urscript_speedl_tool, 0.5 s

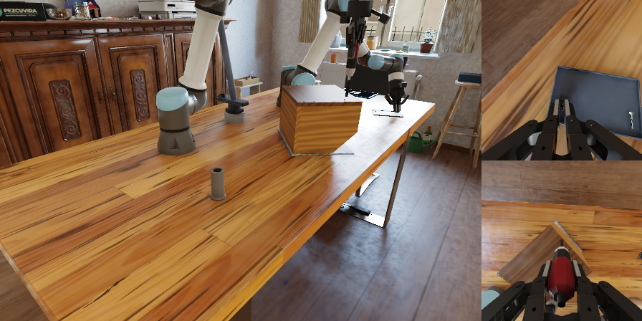R 378 110 1092, 0 100 0, -60 0 -80, 30. L 854 459 1643, -3 84 -54, -100 0 6, 6. Camera 489, 0 43 90, 100 -1 0

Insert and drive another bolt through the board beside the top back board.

speedl(in_tool([-0.011, -0.003, 0.005, 0.00, 0.00, 0.00]), a=5) # right
rq_move(195) # right
speedl(in_tool([0.000, 0.000, 0.000, 0.00, 0.00, 0.00]), a=5) # left
rq_move(254) # left
